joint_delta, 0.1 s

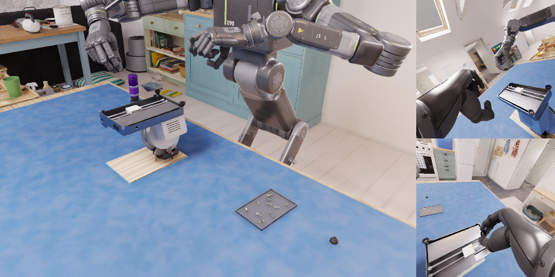R joints 82 29 -70 75 96 -59 7, 570 -31 326, -19 35 -92, 76 64 9, 12, tips 15 33 125, 24 60 125, 6 60 125, -10 42 57, -22 42 52. L joints 36 72 -31 131 63 -33 28, 439 176 357, 40 -44 -80, -70 42 -58, 19, tips 17 -23 106, 17 -71 107, 6 -44 74, -10 -40 66, -21 -39 60. Torso joints 344. Base. Camera 1058 834 621, -62 -62 -49, -71 70 0

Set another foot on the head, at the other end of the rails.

R515476461461431498476488t501508498i499496499m500497499r500500500l501499500 L608514470483612300444501t500500500m500500500r500500500l500500500 B500500500
